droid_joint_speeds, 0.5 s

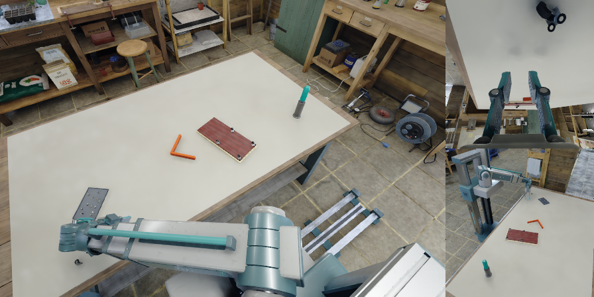R joints -49 72 55 46 -30 -89 -59, 453 284 53, 21 -52 -83, 92 39 -1, 28. Torso joints 680. Base. Camera 18 130 902, 51 -33 -79, -54 -84 0

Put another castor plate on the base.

[-0.28, -0.16, -0.028, -0.028, -0.58, 0.50, -0.40, 0.72, 0.000, 0.000, 0.000, 0.000]
